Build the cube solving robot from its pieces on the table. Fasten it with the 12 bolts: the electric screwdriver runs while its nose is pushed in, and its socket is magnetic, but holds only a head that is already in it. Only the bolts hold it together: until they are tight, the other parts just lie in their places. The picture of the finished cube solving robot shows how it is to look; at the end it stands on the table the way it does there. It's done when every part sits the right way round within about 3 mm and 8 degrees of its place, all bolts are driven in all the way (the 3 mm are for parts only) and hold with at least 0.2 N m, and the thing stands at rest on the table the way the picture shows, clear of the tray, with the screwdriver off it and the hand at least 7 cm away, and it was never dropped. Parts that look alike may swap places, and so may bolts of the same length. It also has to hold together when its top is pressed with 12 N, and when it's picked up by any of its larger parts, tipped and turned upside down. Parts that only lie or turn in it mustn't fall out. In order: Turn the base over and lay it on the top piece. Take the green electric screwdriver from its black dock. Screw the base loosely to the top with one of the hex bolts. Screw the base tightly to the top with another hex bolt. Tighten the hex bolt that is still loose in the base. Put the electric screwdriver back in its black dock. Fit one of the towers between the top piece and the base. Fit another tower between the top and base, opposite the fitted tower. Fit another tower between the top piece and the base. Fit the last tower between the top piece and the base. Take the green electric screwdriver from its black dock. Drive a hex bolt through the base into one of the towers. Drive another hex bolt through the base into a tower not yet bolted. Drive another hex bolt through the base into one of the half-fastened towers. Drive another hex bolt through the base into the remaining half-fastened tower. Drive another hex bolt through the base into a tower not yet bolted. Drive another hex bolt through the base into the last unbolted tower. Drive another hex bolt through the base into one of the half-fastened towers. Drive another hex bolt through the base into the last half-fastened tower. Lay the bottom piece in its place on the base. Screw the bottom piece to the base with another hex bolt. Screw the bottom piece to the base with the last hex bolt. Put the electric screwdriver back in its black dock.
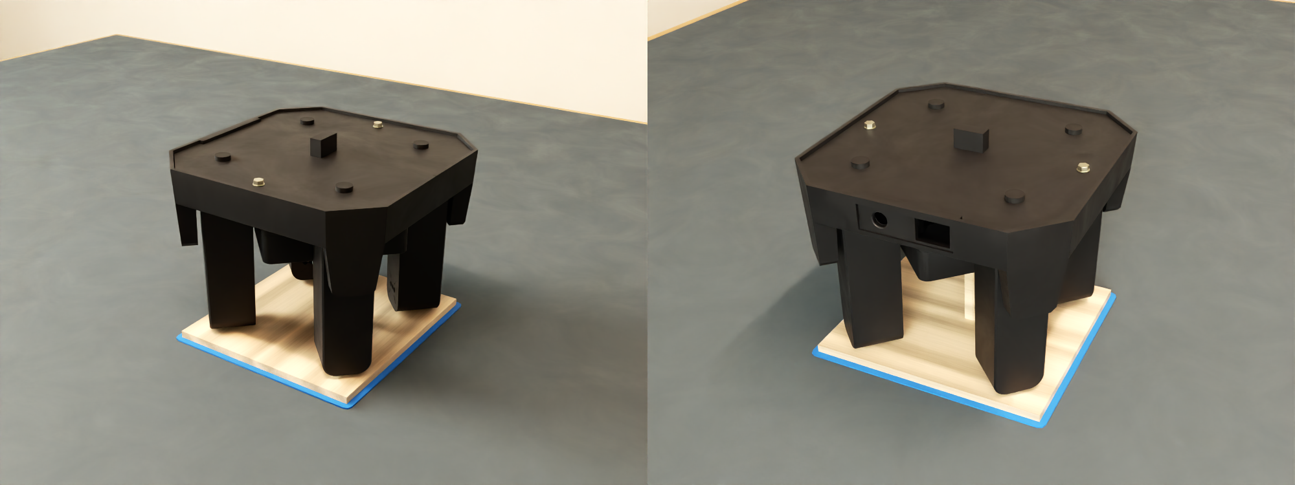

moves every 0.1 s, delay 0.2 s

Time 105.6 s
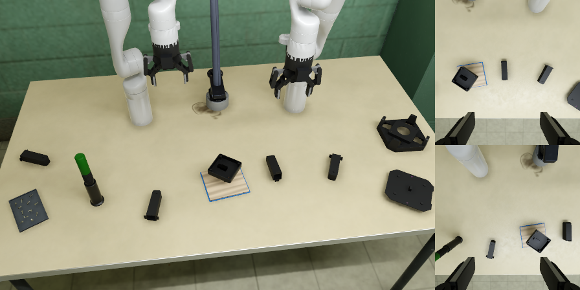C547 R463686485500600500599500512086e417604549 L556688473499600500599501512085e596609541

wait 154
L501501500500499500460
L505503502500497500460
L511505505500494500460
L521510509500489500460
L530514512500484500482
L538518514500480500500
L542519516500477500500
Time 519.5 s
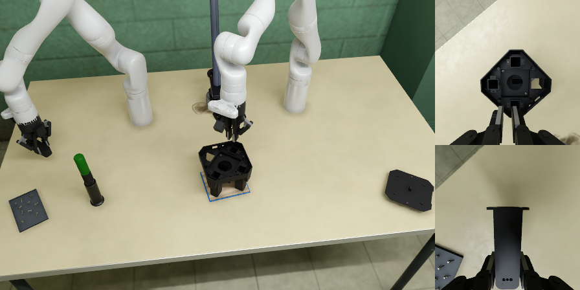C547 R341758485500600499556501583030e392619501 L511719462501600499413501549012e555618524

R524491492500521500500 L495485505
R523491492501520499500 L496486504
R523490492501520499500 L495487504
R523490492500520500500 L496487505
R523491492500519500500 L496487505
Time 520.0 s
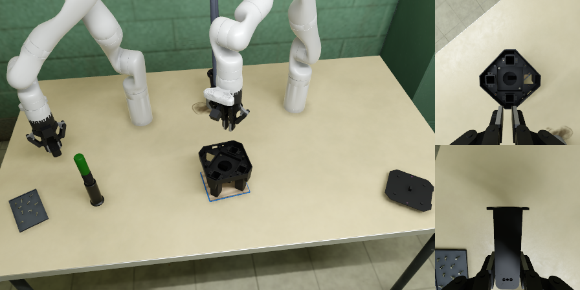C547 R355752481500600499585501553030e407616501 L509710465501600499413501549012e555616527

R522492493500519500500 L496488504
R522491493500519500500 L496489503
R522491493500519499500 L497491502
R522491492501519499500 L498494502
R522491492501519500500e523500503 L499496501
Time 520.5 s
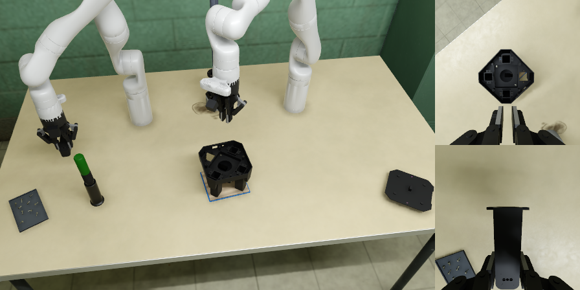C547 R367747477499600499598501519030e420614504 L506704467501600499413501549012e555616528

R523491492500519500500 L499496500
R523492493500519500500
R522491493500519499500
R522491493500520499500 L500500500
R521491493500520500500
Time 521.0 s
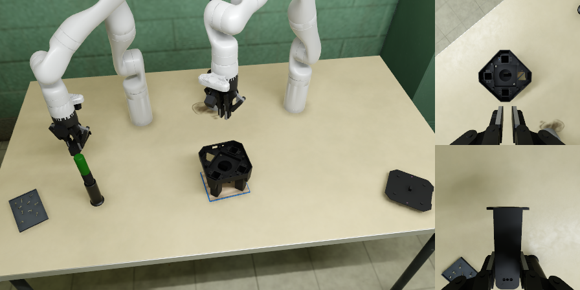C547 R379742473499600500599501483030e431613508 L506701468501600499413501549012e555616529

R522491493501519500500
R523491492500519500500
R524491493500520500500e523504505
R523490493500520500500
R524490493500521499500
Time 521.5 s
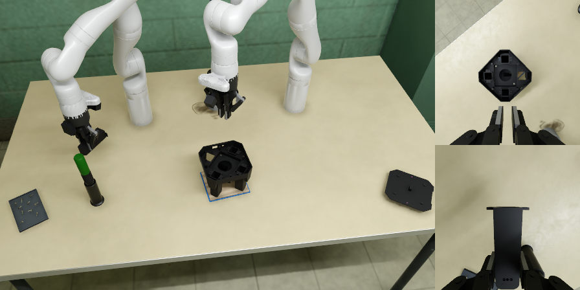C547 R391737470499600500586500448030e441613513 L506701468501600499413501549012e555616529

R524490493500521499500
R525490493500521500500
R525489492501522499500
R527489491501523498500
R529489490501524498500
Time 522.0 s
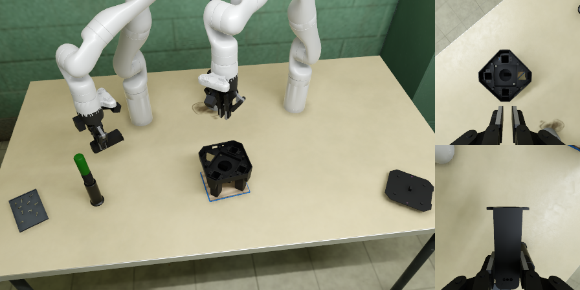C547 R404731467499600500559500419030e454616516 L506701468501600499413501549012e555616529

R531491492501523496500
R534494497503520489500
R537498502503516481500
R537504509504510473500e471494481
R536508514504504468500
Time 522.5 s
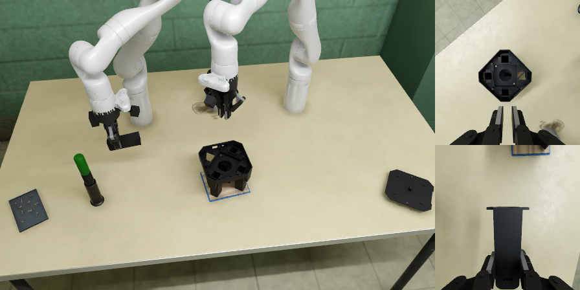C547 R420726463507600502521500402030e466621516 L506701468501600499413501549012e555616529

R533509515503501467500
R531508514503501468500
R530508515503501468500e462519446
R530508516502500467500
R530508516502500466500
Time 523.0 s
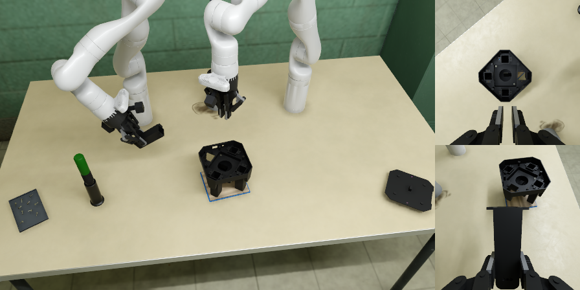C547 R439730470556582508512501401030e449621500 L506701468501600499413501549012e555616529

R530507516503500466500e456550434
R530506516503501466500
R528506514503501467500e460567441
R525506513503501470500
R519504510502501476500e468556466
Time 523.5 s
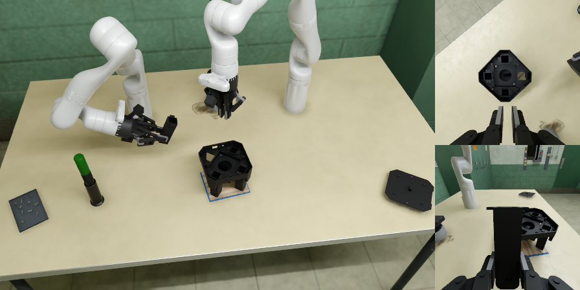C547 R456734479592537512513501401030e429642468 L506701468501600499413501549012e555616529

R513502507501501483500e470535482
R506500504500501491500
R502500501
hold
hold
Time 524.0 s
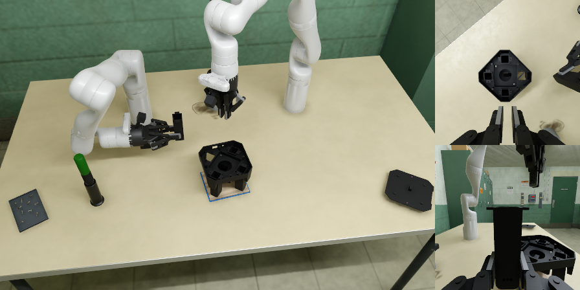C547 R465736483599500512512501401030e415666452 L506701468501600499413501549012e555616529

hold
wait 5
L499500501
L497500501500504500500
L494500502500510500500
L489500504500519500500
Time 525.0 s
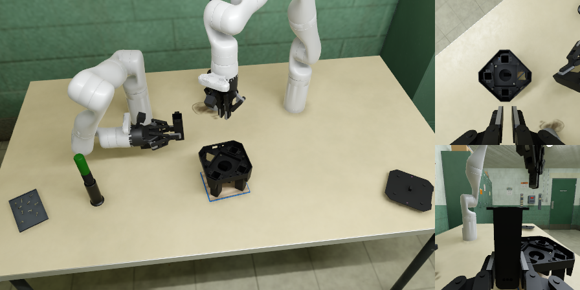C547 R465736483599500512512500401030e415666452 L505701468501600499413501549012e555616529

L485500506500526500500
L481501507500531500500
L480502507500533500500
L480501507500533500500
L481500507500532501500
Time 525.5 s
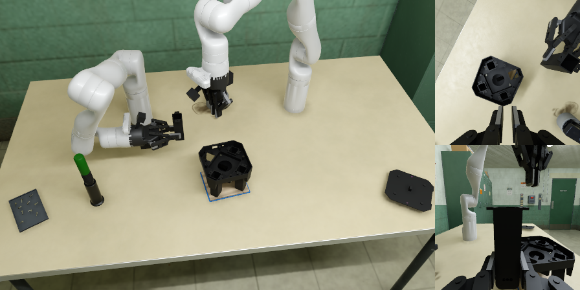C547 R465736483599500512512500401030e415666452 L498702471500600499442501582012e553617527

L480501507501532501500
L480502507501533500500
L481500507500533500500
L481500507500532500500
L481500506500532500500
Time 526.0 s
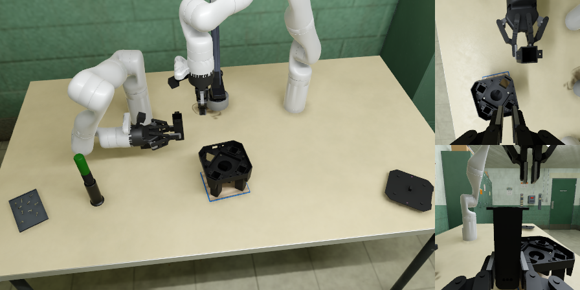C547 R465736483599500512512500401030e415666452 L487702474499600500500500600012e550620523

L481501506500531500500
L482501506500530500500
L482500506500530500500
L482501507500531500500
L482501506500531500500
